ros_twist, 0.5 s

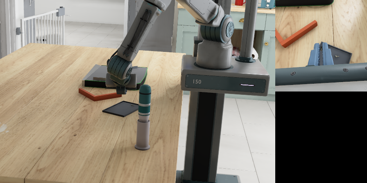R 279 -354 62, -78 -3 -62, -6 100 2, 6. Base. Camera 1964 -152 581, -95 -8 -29, -10 99 4

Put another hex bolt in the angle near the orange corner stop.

twist: {linear: {x: -0.136, y: -0.107, z: 0.064}, angular: {x: 0.11, y: -0.67, z: -0.07}}
gripper: {position: 0.000}
cmd_vel: {linear: {x: 0.000, y: 0.000}, angular: {z: 0.000}}
